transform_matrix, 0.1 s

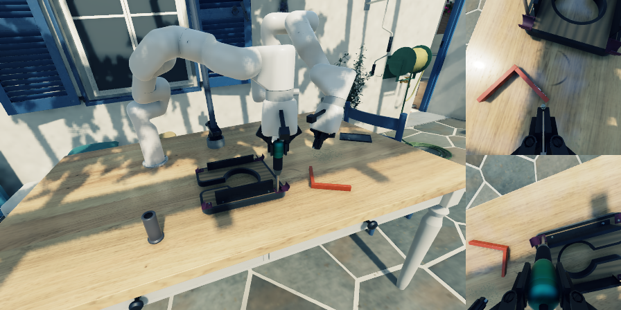R 542 100 200, 0 0 -100, -33 -94 0, 36. L 439 329 124, 10 -38 -92, -97 -25 0, 2. Camera 1072 -184 487, -86 22 -46, 29 95 -8
right matrix: 0.943 -0.331 -0.001 0.542 -0.331 -0.943 0.000 0.100 -0.001 0.001 -1.000 0.200; gripper: 0.036
left matrix: 0.229 -0.969 0.097 0.439 -0.890 -0.248 -0.383 0.329 0.395 0.001 -0.919 0.124; gripper: 0.002

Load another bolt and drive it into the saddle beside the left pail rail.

right matrix: 0.943 -0.332 -0.005 0.541 -0.332 -0.943 -0.003 0.099 -0.004 0.005 -1.000 0.194; gripper: 0.000
left matrix: 0.226 -0.966 0.122 0.437 -0.859 -0.257 -0.442 0.276 0.459 -0.005 -0.889 0.125; gripper: 0.000
